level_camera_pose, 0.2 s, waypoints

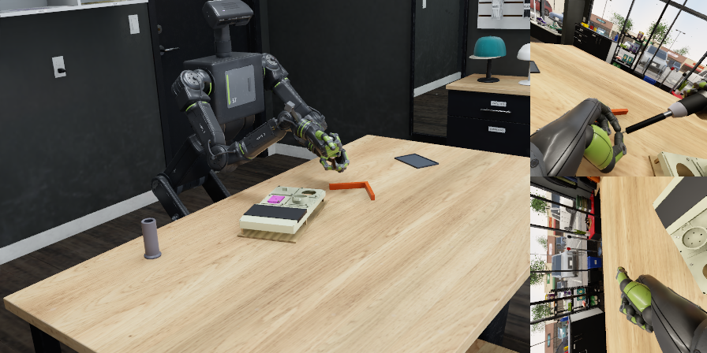R 226 509 1803, 96 -12 -24, -10 66 -75, 0, tips 54 100 77, 22 32 65, 5 28 63, -11 27 62, -27 37 70. L 200 661 1956, -7 50 -86, -100 2 9, 0, tips 18 -38 106, 19 -53 107, 6 -43 70, -10 -41 62, -21 -40 56. Base. Camera 731, -2 32 95, 100 6 0
R556627701596488476490566425000t500500500i500500500m500500500r500500500l500500500 L550665739493550414400502509000t500500500i500500500m500500500r500500500l500500500 B500500500

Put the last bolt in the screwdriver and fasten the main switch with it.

R557627701596488476490566426000i500503497m500505494r500503496l500500499 L550665739493550414400502509002t500504500i499495500m500499503r500500501l500500503
